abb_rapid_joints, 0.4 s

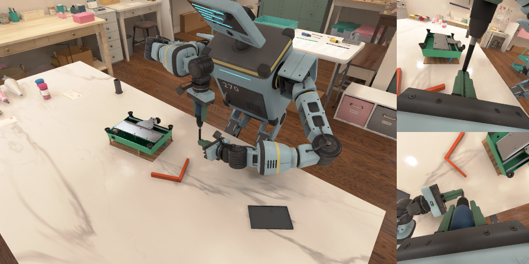R joints 138 8 -89 92 -73 93 -86, 453 33 243, 1 0 -100, -17 -99 0, 34. L joints 89 48 -77 104 -39 43 -81, 456 45 113, -14 -96 -26, -99 14 0, 1. Torso joints 356. Base. Camera 1126 597 827, -61 -52 -60, -65 76 1
T_ROB_R: MoveAbsJ [137.8,8.1,-88.8,91.7,-73.4,93.1,-85.9], vmax, fine, tool0;
T_ROB_R: g_MoveTo 34.0;
T_ROB_L: MoveAbsJ [89.4,47.6,-76.7,104.2,-39.4,43.5,-81.0], vmax, fine, tool0;
T_ROB_L: g_MoveTo 1.5;
Set_torso [356.2];
Set_base [0.0,0.0,0.0];

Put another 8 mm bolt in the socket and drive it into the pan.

T_ROB_R: MoveAbsJ [137.7,8.1,-89.0,91.9,-73.6,93.0,-85.7], vmax, fine, tool0;
T_ROB_R: g_MoveTo 0.2;
T_ROB_L: MoveAbsJ [79.7,45.3,-69.1,100.3,-30.7,47.1,-92.3], vmax, fine, tool0;
T_ROB_L: g_MoveTo 0.4;
Set_base [0.0,0.1,0.0];
